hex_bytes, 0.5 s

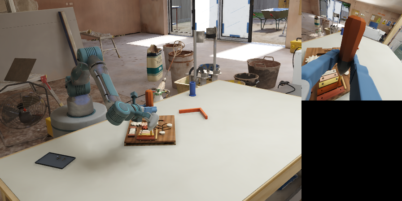R -16 545 1396, 56 28 78, 82 0 -58, 33. Base. Camera 713, -2 34 94, 100 5 0

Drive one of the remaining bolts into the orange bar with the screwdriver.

80B7F47FA800800800C85800800800
